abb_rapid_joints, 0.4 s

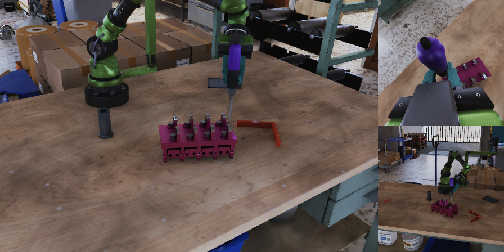R joints -31 35 -1 71 -70 77 67, 553 159 250, 56 -46 -69, -64 -77 0, 31. Camera 1270 -463 631, -72 49 -49, 55 84 2
MoveAbsJ [-31.4,34.5,-0.5,70.8,-70.2,77.5,66.6], vmax, fine, tool0;
g_MoveTo 31.2;

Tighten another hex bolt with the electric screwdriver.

MoveAbsJ [-32.1,34.0,-0.6,72.4,-70.6,77.2,68.1], vmax, fine, tool0;
g_MoveTo 0.0;
